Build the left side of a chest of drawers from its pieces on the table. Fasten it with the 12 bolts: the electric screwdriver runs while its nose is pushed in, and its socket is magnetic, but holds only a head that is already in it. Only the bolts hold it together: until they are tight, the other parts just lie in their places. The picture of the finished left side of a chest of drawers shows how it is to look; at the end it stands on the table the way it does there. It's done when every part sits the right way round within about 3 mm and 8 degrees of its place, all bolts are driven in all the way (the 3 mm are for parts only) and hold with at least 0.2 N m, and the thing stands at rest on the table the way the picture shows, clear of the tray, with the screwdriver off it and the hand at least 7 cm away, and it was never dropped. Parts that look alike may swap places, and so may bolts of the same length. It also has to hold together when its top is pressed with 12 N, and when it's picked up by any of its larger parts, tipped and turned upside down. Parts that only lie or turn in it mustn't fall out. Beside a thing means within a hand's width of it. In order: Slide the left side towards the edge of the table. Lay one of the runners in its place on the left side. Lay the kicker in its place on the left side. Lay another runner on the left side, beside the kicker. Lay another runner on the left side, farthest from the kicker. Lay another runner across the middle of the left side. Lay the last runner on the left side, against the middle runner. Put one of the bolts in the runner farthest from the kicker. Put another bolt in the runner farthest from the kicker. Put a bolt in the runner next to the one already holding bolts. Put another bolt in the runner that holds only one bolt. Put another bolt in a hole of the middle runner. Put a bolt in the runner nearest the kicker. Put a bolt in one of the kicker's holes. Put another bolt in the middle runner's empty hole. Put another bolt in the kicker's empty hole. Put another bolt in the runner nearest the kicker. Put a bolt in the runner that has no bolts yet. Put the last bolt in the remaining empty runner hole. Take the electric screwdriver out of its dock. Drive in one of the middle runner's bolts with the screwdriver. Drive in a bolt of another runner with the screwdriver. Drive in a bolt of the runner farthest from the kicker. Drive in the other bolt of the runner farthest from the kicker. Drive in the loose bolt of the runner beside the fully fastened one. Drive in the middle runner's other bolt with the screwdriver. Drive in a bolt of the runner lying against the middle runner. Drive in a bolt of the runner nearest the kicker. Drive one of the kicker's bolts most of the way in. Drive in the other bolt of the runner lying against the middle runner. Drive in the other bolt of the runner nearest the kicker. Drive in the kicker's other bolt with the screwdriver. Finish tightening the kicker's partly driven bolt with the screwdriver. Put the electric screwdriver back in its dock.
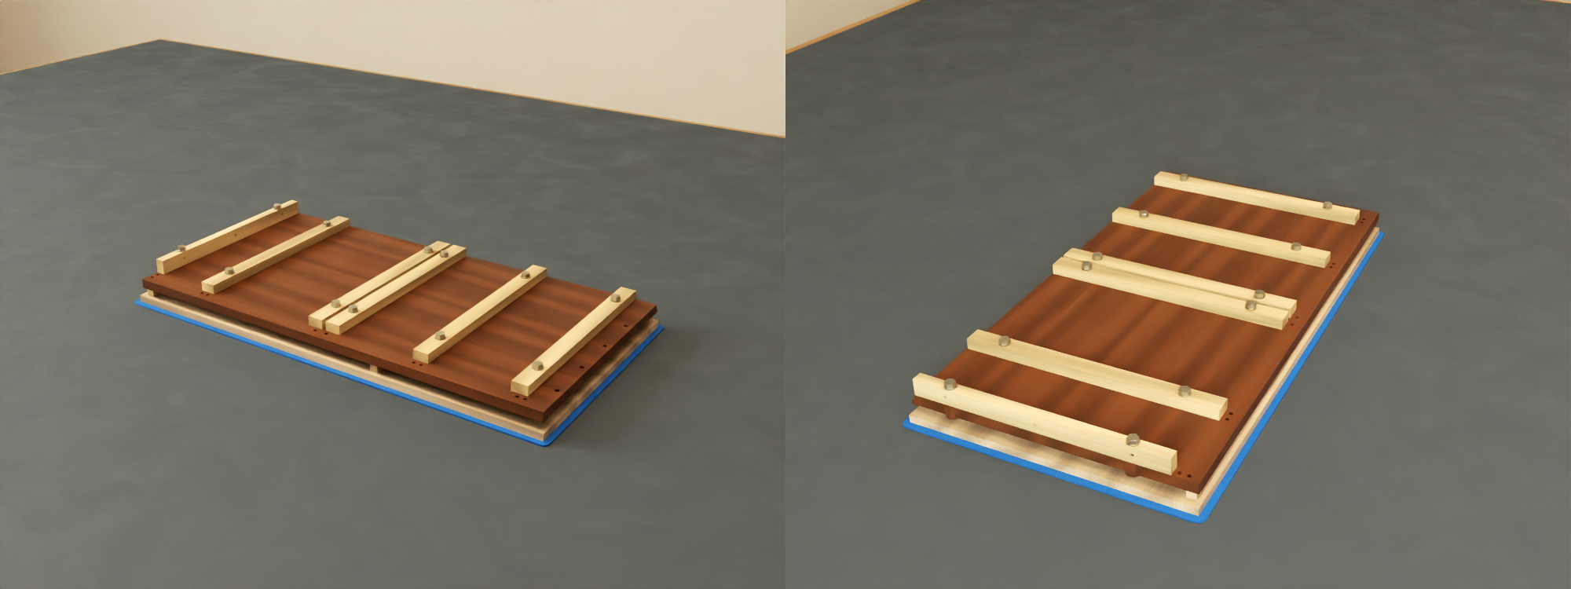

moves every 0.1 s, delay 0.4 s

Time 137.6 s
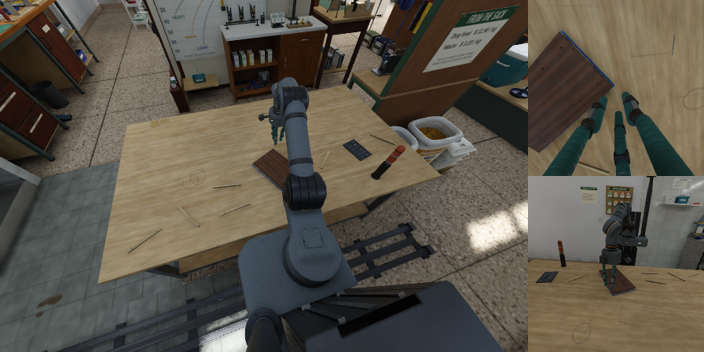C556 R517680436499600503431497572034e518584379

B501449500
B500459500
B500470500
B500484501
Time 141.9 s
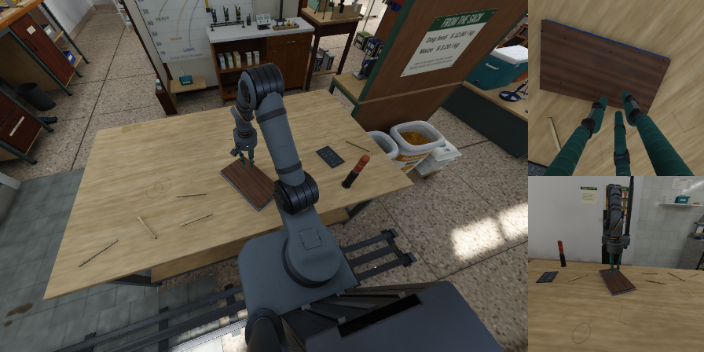C556 R473677386500600502407501464034e493557353

R467502463499470500500
R467503463499470500500
R466503463499471500500
R467503463499471500500
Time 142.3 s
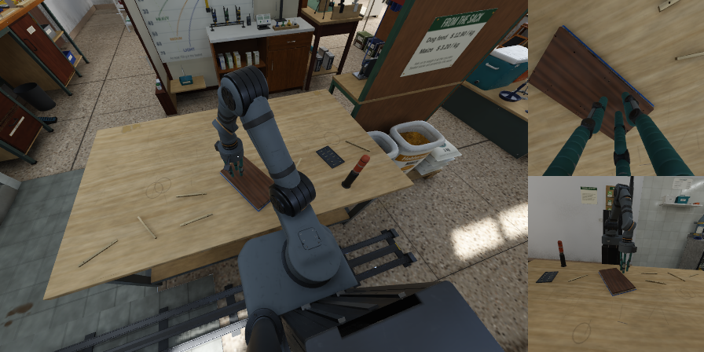C556 R459678371500600502432501427034e483556345

R468503463499471500500
R468503463499472500500
R468503462499472500500
R468503462499473500500
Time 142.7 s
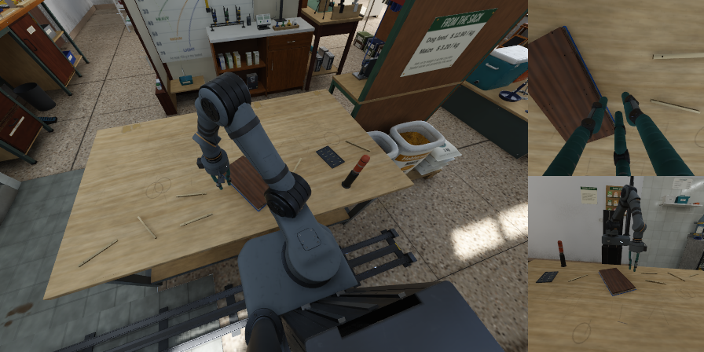C556 R446679357500600501465501406034e473557336

R468504463500474500500
R469504465500477500500
R471503468499482501500
R477504475499490501500
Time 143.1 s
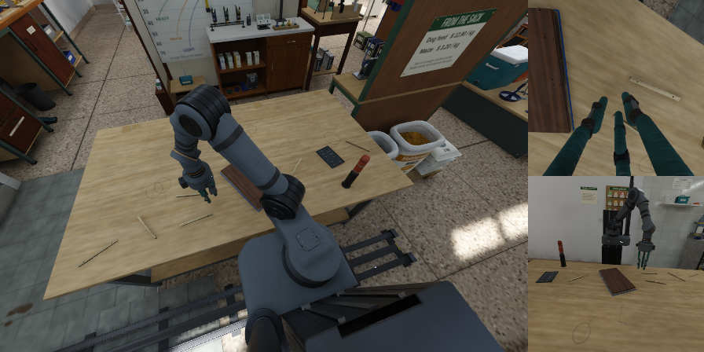C556 R433680341500600500507500400034e463559326

R484506482
R491505489500499500500
hold
hold
